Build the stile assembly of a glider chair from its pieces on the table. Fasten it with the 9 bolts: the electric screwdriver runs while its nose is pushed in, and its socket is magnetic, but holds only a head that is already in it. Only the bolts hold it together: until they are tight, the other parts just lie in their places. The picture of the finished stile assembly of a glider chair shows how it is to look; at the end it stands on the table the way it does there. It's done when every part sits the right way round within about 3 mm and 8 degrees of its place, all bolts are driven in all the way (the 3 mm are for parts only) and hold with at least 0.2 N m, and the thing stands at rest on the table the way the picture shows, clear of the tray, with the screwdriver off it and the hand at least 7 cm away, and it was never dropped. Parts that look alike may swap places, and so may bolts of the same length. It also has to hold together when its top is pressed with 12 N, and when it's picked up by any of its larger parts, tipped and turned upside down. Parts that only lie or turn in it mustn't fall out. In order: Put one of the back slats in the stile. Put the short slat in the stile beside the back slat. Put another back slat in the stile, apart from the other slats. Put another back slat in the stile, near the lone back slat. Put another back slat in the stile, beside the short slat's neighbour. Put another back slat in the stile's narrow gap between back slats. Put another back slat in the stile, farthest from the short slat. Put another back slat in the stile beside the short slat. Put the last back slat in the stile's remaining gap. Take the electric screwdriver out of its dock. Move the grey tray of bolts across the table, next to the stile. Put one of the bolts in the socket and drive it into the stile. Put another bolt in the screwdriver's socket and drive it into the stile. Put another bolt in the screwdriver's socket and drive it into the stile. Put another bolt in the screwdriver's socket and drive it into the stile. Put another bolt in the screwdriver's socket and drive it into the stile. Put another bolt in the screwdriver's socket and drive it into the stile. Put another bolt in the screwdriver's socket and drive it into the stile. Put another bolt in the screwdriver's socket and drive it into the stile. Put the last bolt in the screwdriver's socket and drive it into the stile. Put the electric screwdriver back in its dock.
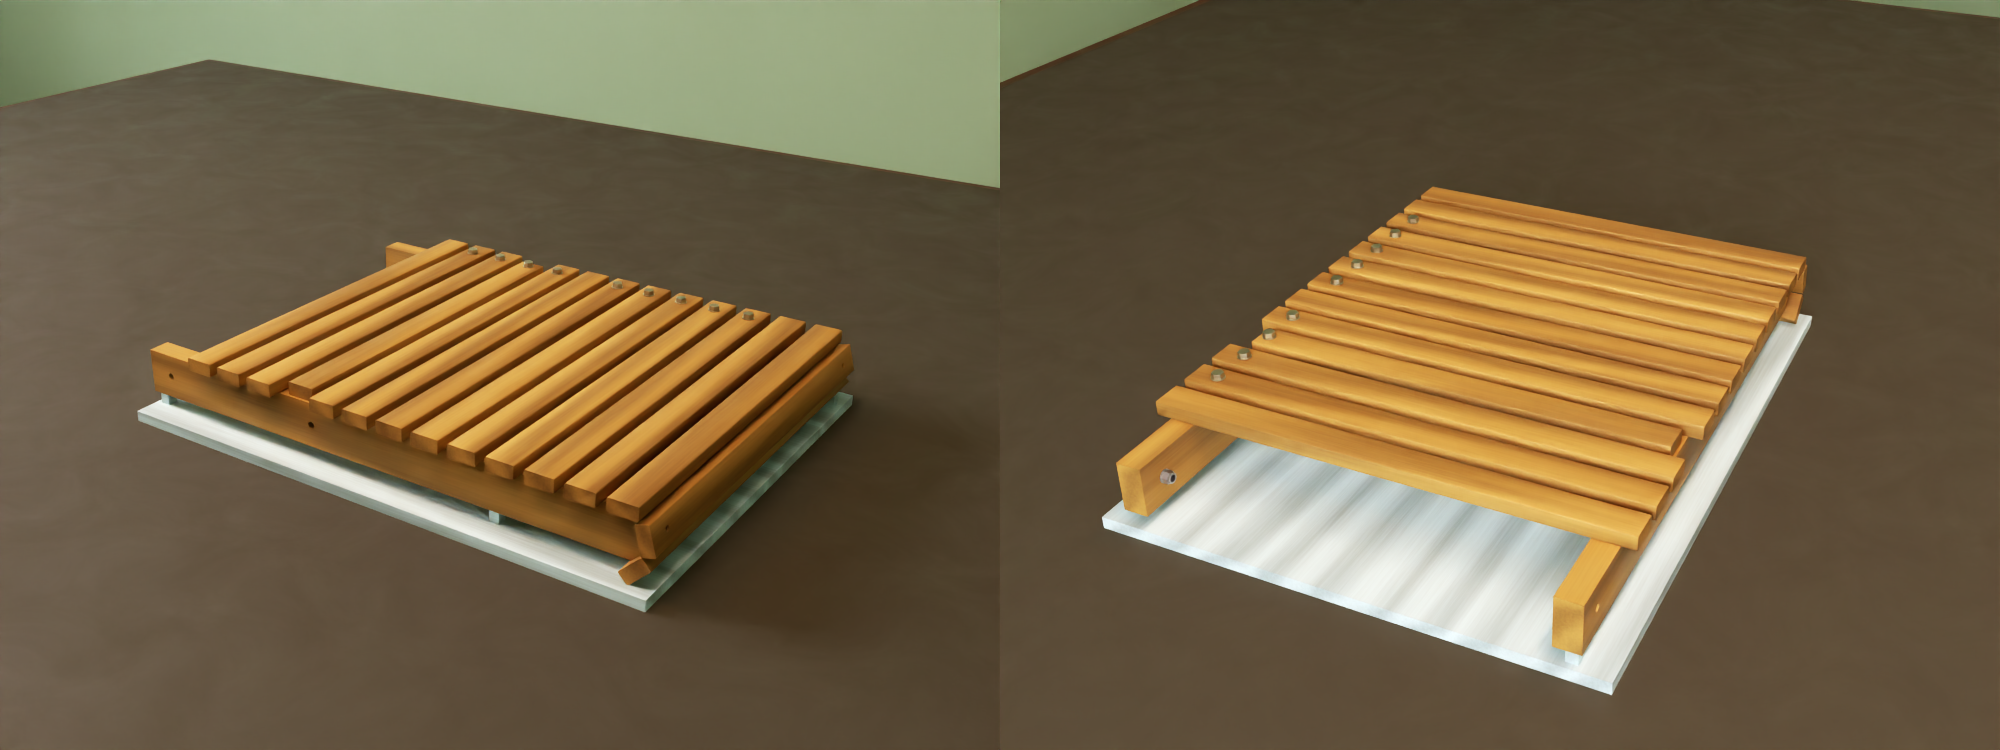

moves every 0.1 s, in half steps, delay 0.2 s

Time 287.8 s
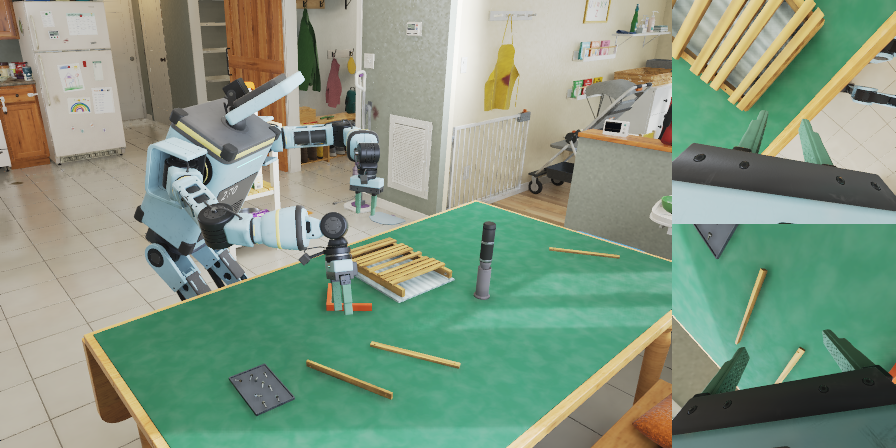C522 R503677537510591459478542588102e421632570 L524668688497600493408500540044e506613766

hold
hold
hold
hold
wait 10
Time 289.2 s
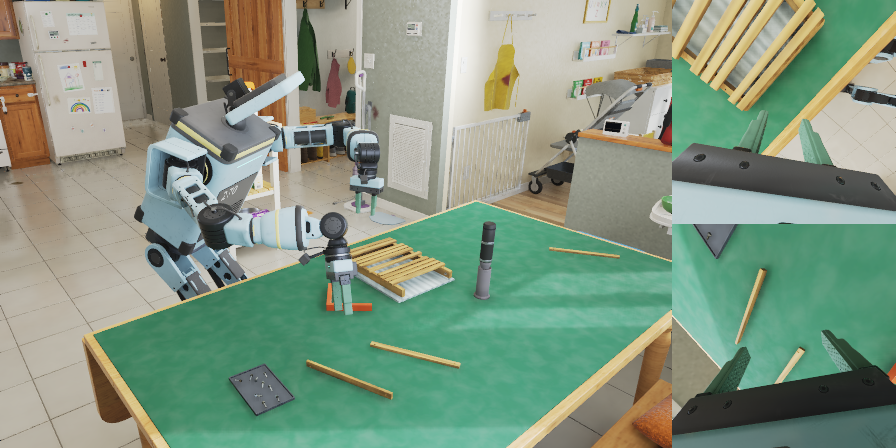C522 R503677537510591459478542588100e421632570 L524668688497600493408500540044e506613766

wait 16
R500500500500500500495
R500502494500504496500
R501506484501508488487
R502512466502516474500
R506516446505524460483
R507518426508532446500
